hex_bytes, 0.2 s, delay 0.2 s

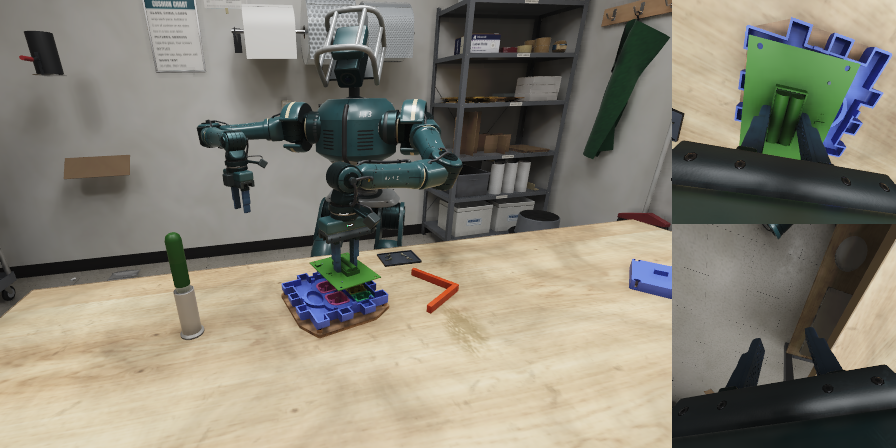R -312 326 1044, 0 100 0, 69 0 -73, 52. L 13 370 714, 0 100 1, -88 1 -48, 33. Base. Camera 466, -1 35 94, 100 2 0

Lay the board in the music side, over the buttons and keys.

80080080080080080087D80A805858800800800FFA800800800
